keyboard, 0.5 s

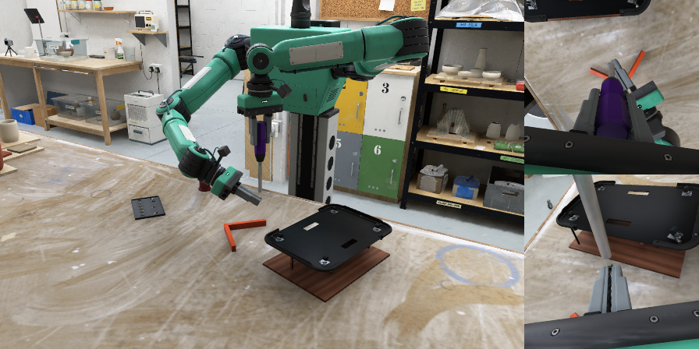R -13 522 1080, 86 45 -24, -27 0 -96, 2. L -3 342 1078, 0 100 0, -87 0 -50, 29. Base. Camera 650, 0 38 92, 100 -1 0

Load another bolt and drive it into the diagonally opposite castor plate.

R> z2 L> d1 f14 s1 x10
